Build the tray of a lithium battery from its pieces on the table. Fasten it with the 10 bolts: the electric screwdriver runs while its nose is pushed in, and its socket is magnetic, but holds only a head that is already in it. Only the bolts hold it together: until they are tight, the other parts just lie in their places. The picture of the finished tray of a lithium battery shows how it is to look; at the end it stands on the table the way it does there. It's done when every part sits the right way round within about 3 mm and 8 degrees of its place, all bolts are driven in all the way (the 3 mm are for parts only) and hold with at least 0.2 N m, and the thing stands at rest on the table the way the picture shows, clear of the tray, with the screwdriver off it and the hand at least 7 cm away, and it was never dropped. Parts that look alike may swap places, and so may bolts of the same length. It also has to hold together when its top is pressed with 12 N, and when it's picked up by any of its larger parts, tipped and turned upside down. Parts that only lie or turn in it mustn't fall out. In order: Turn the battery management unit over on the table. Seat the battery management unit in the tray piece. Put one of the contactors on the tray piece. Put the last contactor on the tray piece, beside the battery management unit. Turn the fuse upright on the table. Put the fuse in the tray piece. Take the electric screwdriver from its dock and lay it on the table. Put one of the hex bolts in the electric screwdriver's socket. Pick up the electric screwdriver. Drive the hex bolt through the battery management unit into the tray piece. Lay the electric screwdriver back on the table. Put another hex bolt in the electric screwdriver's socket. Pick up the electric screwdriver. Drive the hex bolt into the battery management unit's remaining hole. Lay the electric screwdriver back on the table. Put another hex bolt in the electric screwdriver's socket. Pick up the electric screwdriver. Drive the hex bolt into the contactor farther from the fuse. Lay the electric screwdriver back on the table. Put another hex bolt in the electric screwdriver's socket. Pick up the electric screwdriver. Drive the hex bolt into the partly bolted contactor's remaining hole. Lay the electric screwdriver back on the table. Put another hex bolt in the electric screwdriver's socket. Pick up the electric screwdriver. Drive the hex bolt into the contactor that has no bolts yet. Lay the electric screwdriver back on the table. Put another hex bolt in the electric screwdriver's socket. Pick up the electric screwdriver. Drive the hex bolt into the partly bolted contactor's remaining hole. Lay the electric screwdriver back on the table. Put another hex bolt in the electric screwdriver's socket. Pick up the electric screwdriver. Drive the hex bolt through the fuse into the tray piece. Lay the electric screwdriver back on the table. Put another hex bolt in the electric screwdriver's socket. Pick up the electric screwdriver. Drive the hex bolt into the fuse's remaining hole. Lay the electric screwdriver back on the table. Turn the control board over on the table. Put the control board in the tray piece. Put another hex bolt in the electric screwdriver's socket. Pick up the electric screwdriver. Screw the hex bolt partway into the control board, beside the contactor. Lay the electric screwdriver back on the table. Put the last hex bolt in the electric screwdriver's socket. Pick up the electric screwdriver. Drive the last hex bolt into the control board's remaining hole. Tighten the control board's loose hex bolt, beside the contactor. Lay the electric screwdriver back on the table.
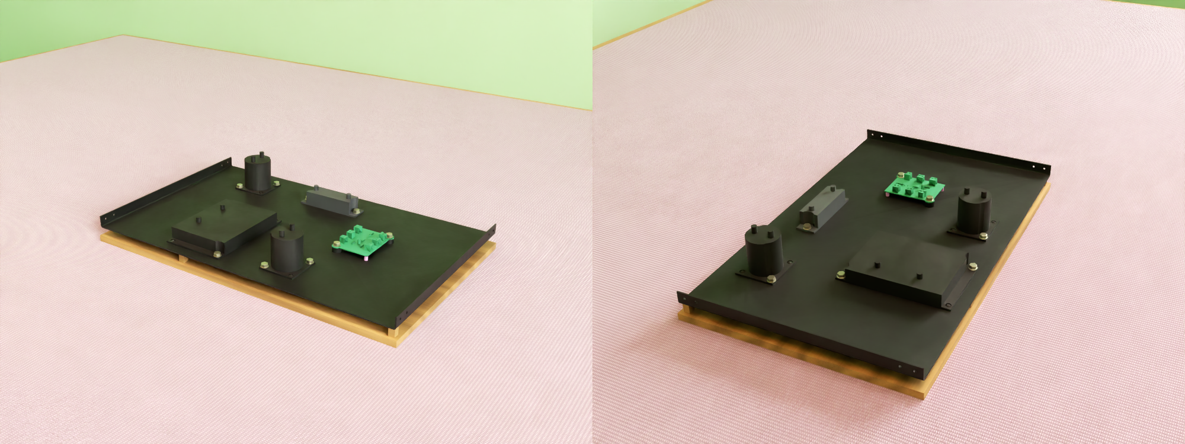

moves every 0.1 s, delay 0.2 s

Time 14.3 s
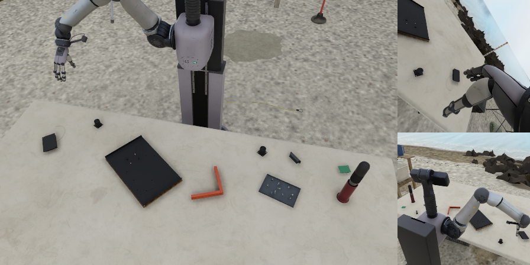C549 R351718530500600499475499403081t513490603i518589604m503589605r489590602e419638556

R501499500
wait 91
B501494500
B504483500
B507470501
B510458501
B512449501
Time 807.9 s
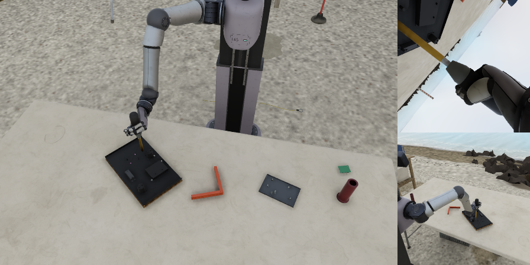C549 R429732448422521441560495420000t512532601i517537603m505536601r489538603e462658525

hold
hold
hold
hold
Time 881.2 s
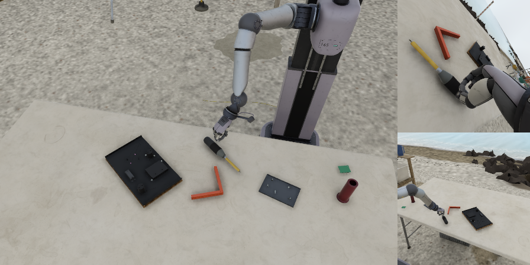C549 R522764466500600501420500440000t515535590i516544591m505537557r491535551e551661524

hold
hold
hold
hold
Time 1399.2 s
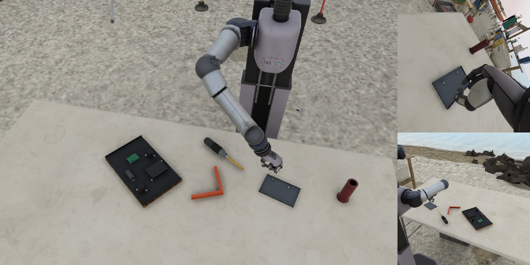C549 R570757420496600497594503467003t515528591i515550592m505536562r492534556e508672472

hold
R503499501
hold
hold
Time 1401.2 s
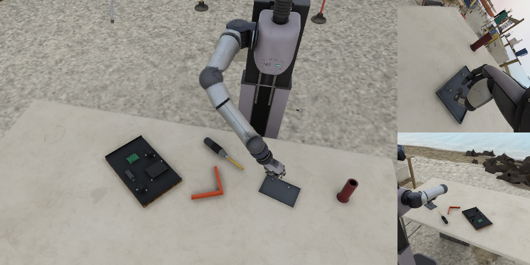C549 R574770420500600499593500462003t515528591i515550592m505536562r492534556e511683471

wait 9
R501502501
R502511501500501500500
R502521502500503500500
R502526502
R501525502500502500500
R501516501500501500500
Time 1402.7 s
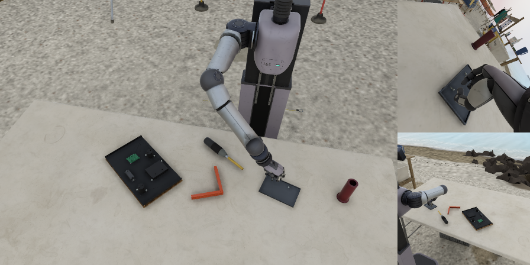C549 R574775421500600500592500460003t515528591i515550592m505536562r492534556e512686471

hold
hold
R501500501
hold
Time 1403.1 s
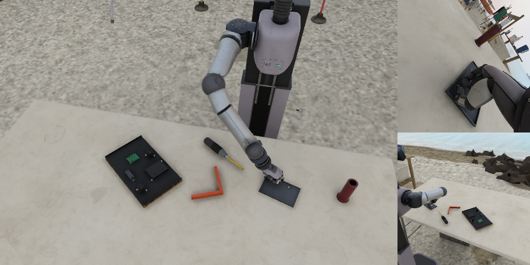C549 R574780421500600500591500459003t515528591i515550592m505536562r492534556e513691471

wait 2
R501500500
R501502500
R501504501
R500504501
R501504501
R501504502
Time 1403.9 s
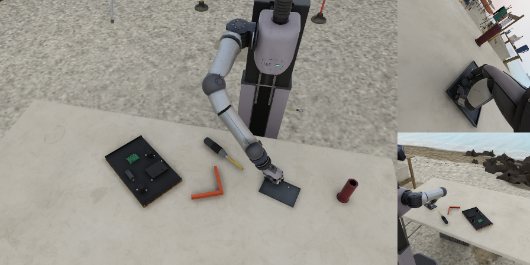C549 R574781421500600500591500459003t515528591i515550592m505536562r492534556e514691471

R501499501
R500499501
hold
hold
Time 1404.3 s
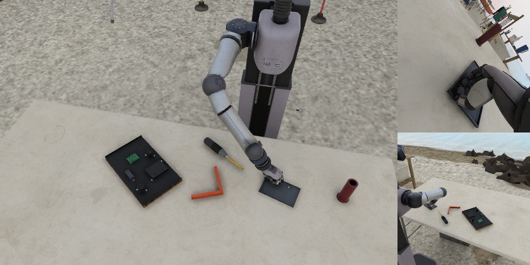C549 R574782421500600500591499459002t515528590i515550591m505536562r492534556e514692471

Ri500501501
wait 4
R501501501t500502500i500499500
Rt500502499i500498499
Rt500504498i500496498m500500498r500500498
Rt500506497i501494497m500500497
Rr500500497
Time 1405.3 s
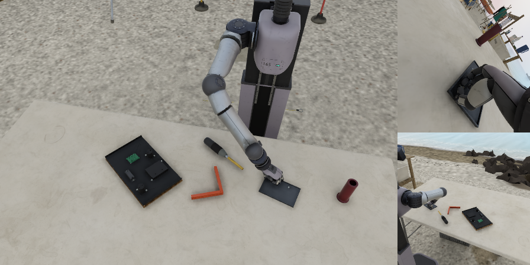C549 R574782421500600500591500459001t515530590i515549591m505536562r492534556e514692471

Rm500500497
Rt500503499i500497499m500500497r500500498
Rr500500498
Rt501504499m500500497r500500498
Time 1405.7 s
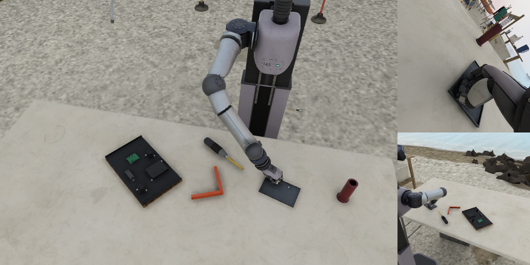C549 R574782421500600500591500459000t515533588i516545589m506537559r492534553e514692471

Ri501496499r500500498
Rm500500497r500500498
Rr500500498
Rt500505498i500495498r500501498
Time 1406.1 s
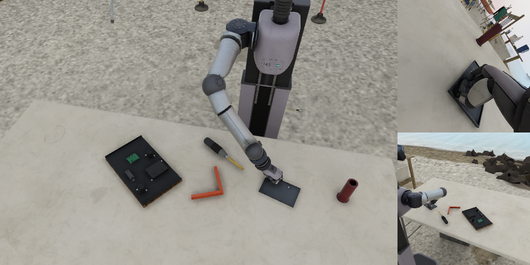C549 R574782421500600500591500459000t515534589i516545590m506537555r492534550e514692471

Rm500501499r500501498
Rm500501499
Ri501495497r500501499
Rt501504498i501496498
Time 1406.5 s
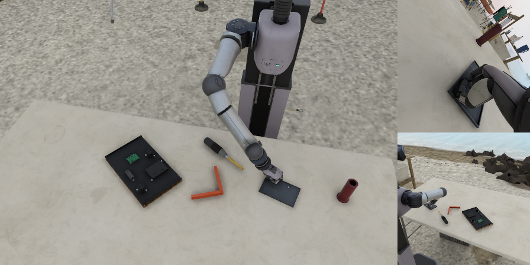C549 R574782421500600500591500459000t515534590i516545591m506537553r492535548e514692471

R500499500t501503498i501497498
R500498500t500502499
R500497501i500498499m500500501
R501494501r500500501
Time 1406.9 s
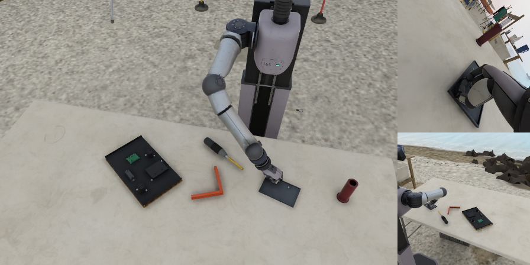C549 R574782421500600500591500459000t515534590i516545591m506538553r492536547e514692471

R501492501m500500502r500499502
R501488501t500501499i500499499
R501484501m500500502r500499502
R500480500t500501500
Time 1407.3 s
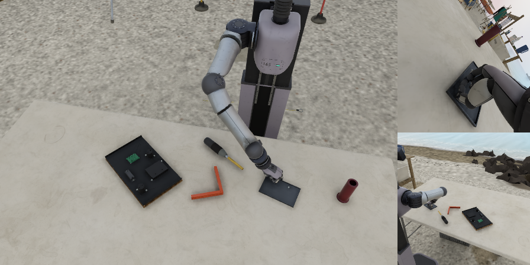C549 R574779421500600500591500459000t515534590i516545591m506537555r492535549e513689471

R501479500m500499502
R501480500r500500501
R502482500
R501484500
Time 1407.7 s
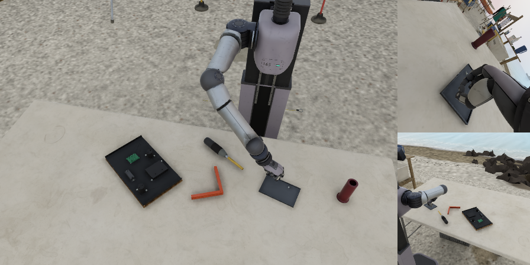C549 R574772421500600499591499459000t515534590i516545591m506537557r492535550e512684471

R502488501
R501491501
hold
R501498501
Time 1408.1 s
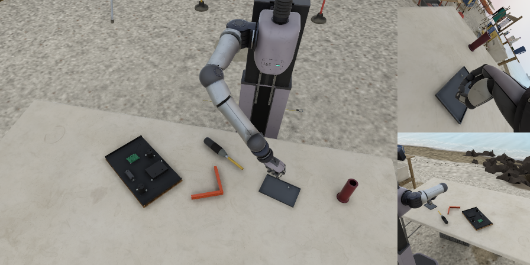C549 R574768421500600500591500459000t515534590i516545591m506536557r492535551e511680470

hold
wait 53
R500499500500498500500
R500500500500496500500
R499500501500493501500
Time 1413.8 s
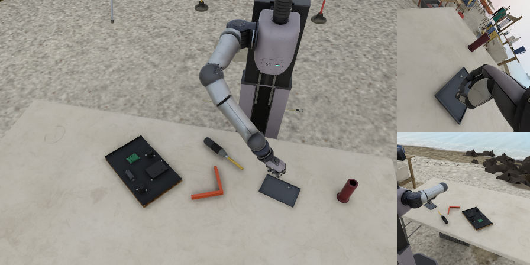C549 R574768421500600500592500460000t515534590i516545591m506536557r492535551e511680471

R498500501500490501500
R496499500500487501500
R496499500500484501500
R496499500500482501500
